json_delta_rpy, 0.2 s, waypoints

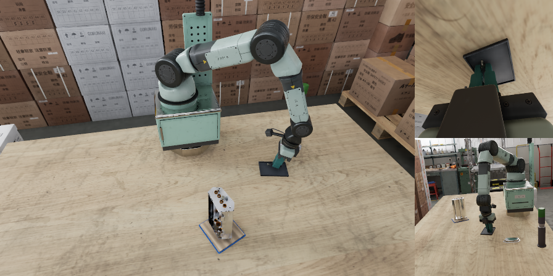R 225 342 18, -10 -21 -97, 91 -41 0, 8. Camera 904 -67 800, -75 13 -65, 18 98 -1

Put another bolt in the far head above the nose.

{"arm": {"position": {"x": 0.9, "y": -0.4, "z": 4.0}, "grip": 0.00}}
